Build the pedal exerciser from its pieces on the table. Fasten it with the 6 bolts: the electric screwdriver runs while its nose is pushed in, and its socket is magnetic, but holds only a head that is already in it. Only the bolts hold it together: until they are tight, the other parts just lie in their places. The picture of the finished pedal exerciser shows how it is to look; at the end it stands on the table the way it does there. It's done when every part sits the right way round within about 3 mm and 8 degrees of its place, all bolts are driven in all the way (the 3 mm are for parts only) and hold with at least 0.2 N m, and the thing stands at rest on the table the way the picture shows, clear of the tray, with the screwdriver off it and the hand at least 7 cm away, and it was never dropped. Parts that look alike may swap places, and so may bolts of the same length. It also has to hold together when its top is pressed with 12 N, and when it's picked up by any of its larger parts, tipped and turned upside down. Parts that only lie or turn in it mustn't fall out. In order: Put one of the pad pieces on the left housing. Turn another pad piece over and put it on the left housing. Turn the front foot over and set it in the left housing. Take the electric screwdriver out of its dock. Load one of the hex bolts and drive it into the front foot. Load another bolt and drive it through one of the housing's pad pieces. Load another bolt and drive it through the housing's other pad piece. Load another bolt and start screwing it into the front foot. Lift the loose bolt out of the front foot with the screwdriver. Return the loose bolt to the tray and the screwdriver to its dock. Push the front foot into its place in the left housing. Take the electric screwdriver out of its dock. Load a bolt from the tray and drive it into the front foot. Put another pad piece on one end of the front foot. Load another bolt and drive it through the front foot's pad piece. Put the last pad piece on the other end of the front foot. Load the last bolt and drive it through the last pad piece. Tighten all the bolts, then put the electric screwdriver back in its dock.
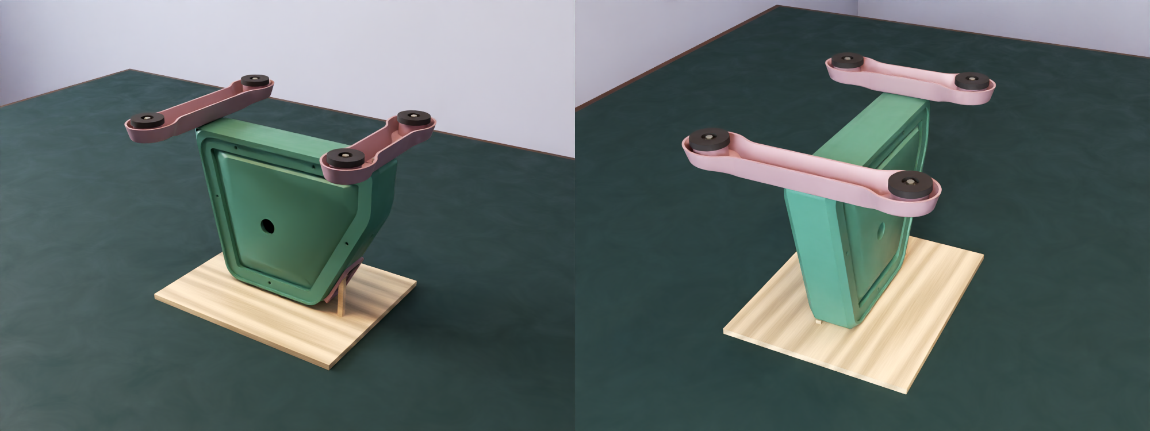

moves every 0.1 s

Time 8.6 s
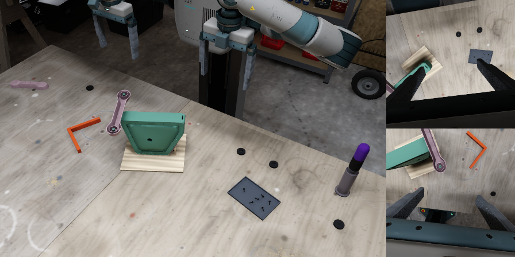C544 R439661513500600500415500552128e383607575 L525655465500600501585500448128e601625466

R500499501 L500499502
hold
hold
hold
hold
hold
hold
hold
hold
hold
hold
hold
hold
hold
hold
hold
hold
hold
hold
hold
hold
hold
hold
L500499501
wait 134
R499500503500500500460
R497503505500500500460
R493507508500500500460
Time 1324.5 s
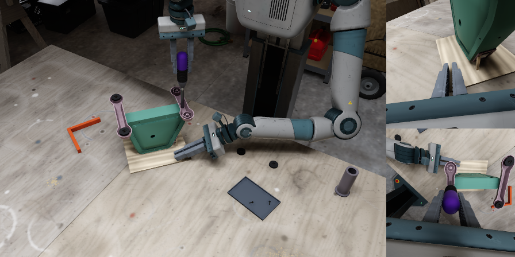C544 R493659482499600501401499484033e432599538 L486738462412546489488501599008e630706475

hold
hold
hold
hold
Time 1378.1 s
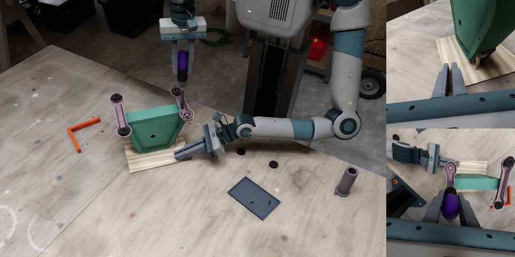C544 R493660482498600500401498484033e432600538 L486738463412546489488501599008e630707475

hold
hold
R498498499
R502498501
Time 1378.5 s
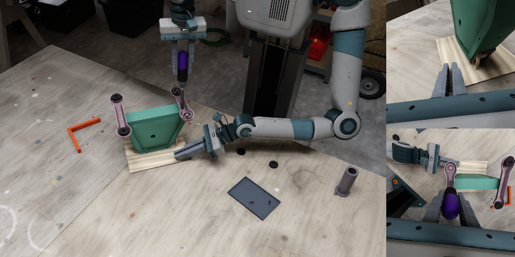C544 R493660482498600500401498484033e432600538 L486738463412546489488501599008e630707475

R506500502500500498540
R506500502500500498540
R505501502500500498540
R502501501500500498537
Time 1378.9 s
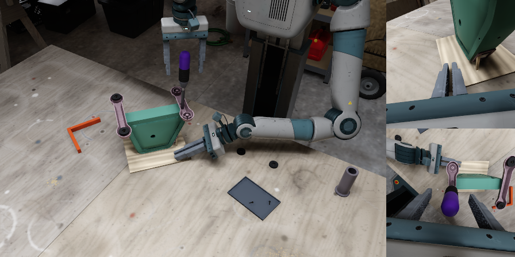C544 R495660483499600500401499484106e432600538 L486738463412546489488501599008e630707475

hold
hold
hold
R499500499
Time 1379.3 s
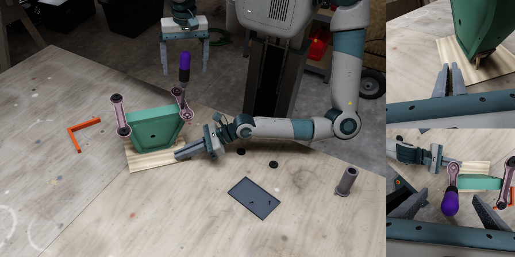C544 R495660483500600500401500484110e432600538 L486738463412546489488501599008e630707475

hold
hold
R500500499
hold
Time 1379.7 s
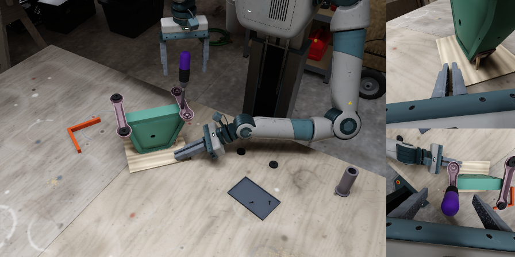C544 R495660483500600500401500484110e432600538 L486738463412546489488501599008e630707475

hold
R499500499
hold
hold
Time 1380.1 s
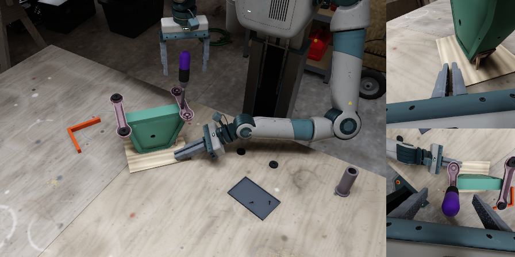C544 R496660483500600500401500484110e432600538 L486738463412546489488501599008e630707475

hold
hold
hold
hold
